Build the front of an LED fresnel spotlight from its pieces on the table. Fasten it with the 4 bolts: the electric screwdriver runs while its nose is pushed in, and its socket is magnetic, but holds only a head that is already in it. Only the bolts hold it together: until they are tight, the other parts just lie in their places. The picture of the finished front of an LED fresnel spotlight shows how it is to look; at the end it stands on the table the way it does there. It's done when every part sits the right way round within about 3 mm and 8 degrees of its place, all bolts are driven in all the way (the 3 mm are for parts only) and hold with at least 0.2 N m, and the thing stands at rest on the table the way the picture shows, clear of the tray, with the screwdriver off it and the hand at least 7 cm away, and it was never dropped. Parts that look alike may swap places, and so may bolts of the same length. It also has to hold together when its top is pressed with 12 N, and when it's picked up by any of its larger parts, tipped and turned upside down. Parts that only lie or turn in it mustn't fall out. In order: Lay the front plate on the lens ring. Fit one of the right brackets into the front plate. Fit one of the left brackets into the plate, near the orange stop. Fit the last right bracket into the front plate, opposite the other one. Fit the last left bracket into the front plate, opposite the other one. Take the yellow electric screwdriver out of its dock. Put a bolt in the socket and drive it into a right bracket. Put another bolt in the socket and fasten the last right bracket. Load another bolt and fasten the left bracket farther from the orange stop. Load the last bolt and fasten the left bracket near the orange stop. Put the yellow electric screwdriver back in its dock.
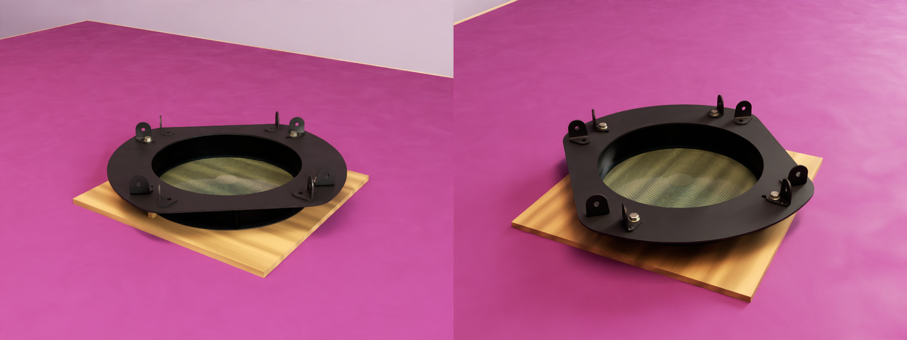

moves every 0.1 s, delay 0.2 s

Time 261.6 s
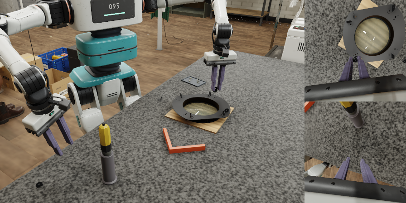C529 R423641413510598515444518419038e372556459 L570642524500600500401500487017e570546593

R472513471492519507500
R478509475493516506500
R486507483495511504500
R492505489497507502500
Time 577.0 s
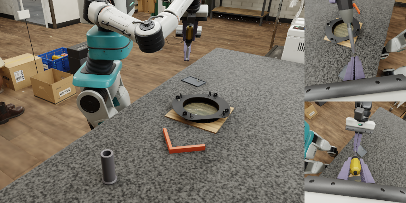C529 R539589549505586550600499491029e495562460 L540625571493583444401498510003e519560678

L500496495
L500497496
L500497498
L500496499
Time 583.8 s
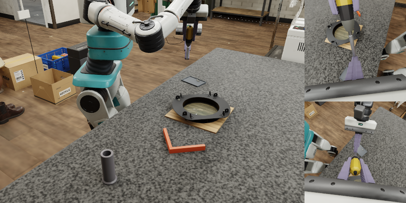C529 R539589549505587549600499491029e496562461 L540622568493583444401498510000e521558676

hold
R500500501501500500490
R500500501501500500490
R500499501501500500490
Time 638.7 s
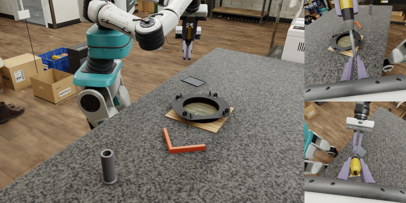C529 R539589550506587549600499490029e496560460 L540621567492566425400498510013e512567685

L501496510501500501500
R500499499 L501490516502499501500
R500499498 L502485524503499501500
R500500493499500500500 L500481531505499501500
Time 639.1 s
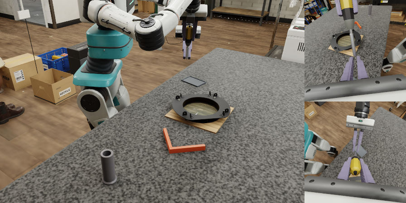C529 R539589550505587550600499490029e495560460 L540620571491566426400498510013e510565688

R499502485497500500500 L500478535507498502500
R498505475494500500500 L499475537508497502500
R496509466492500501500 L499474540510496503500
R494512460490500501500 L499473542510496503500e485478514
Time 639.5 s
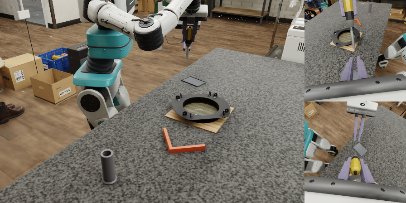C529 R539590546505588547600499490029e493559458 L541611585492572431400495506013e504558695

R493514456489500501500 L500472542510496503500
R495514453489500501500 L500473539510496502500
R497512452490500501500e481494487 L500476534509497502500
R498512452490500502500 L499482526507498502500
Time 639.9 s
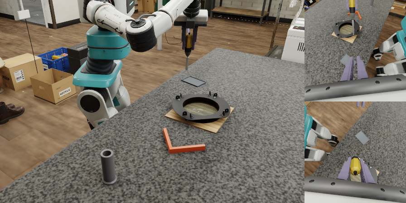C529 R537596528504594533600499491029e486559452 L540599603494581442400491498013e497550701

R496511454489500502500 L499489517505498502500
R494512455489500501500 L499494510503499501500
R493511455489500501500
R493510457490500501500
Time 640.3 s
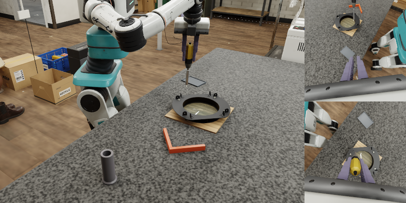C529 R535601508502598518600500491029e478557448 L540592613494586449401489494013e495547703

R495509462491500501500
R497507471493500501500
R499505481495500501500
R500503489
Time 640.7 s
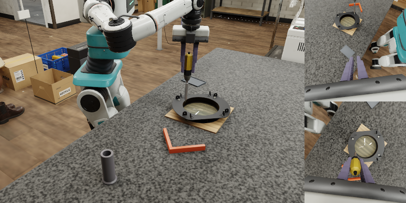C529 R532606490500600504600500491029e472557445 L540592613494586449401489494013e495547702

hold
hold
hold
hold
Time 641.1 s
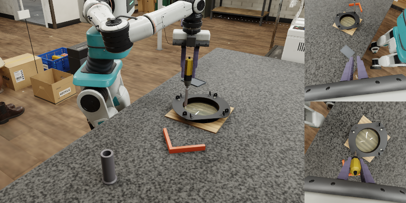C529 R532607486500600501600500491029e471557444 L540592613494586449401489494013e495547702

hold
hold
hold
hold
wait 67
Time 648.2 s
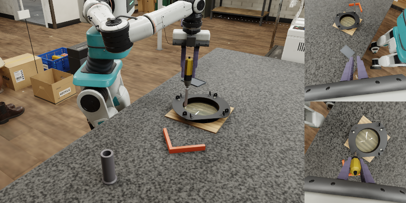C529 R532607486500600501600500491029e471557444 L540592613494586449401489494013e495547702

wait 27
R500500500
R500502500
R500505500
R499506501
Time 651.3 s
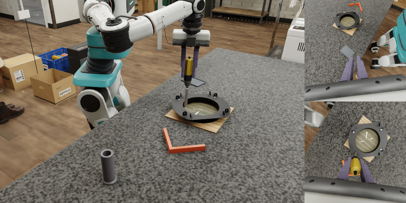C529 R533607486500600501600500491029e471557444 L540592613494586449401489494013e495547702

R499508501
R500509501
R501508500
R501505499
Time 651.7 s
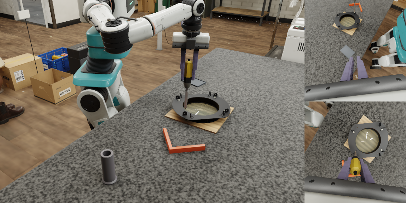C529 R532611487500600501600500491029e471558444 L540592613494586449401489494013e495547702

R501503499
R500502499
R500501500
hold
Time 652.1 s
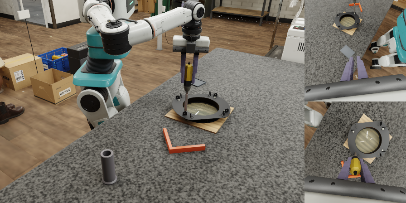C529 R533613486500600501600500491029e471559444 L540592613494586449401489494013e495547702

hold
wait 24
R500500499
R500501499
R500502500
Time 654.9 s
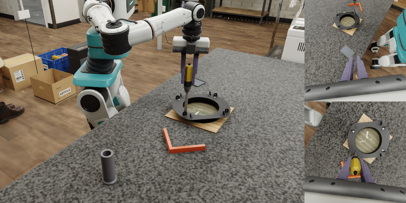C529 R533614486500600501600500491029e471559444 L540592613494586449401489494013e495547702

R500503500
R500503500
R500503500
R500503500
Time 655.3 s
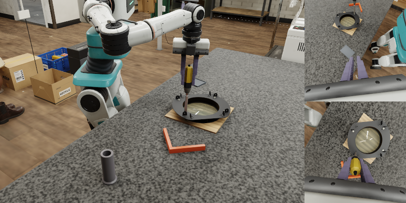C529 R533615486500600501600500491029e470559444 L540592613494586449401489494013e495547702

R500502500
R500499500
hold
hold
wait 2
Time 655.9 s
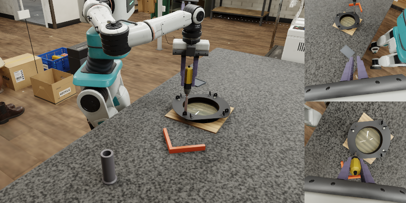C529 R533616486500600501600500491029e470559444 L540592613494586449401489494013e495547702

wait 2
R500500501
R500502501
R500505500
R500507500
R500507500
hold
